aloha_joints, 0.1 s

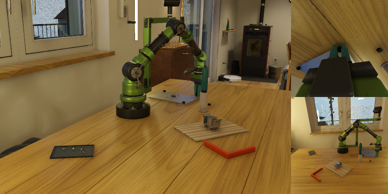R joints -51 44 21 89 -34 59 2, 198 438 788, -1 1 -100, 87 -50 -1, 16. Camera 716 -1305 1244, -43 87 -26, 90 45 1
[-0.884, 0.764, 0.369, 1.555, -0.590, 1.025, 0.036, 0.17]

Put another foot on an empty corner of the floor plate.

[-0.873, 0.765, 0.375, 1.568, -0.580, 0.997, 0.038, 0.00]
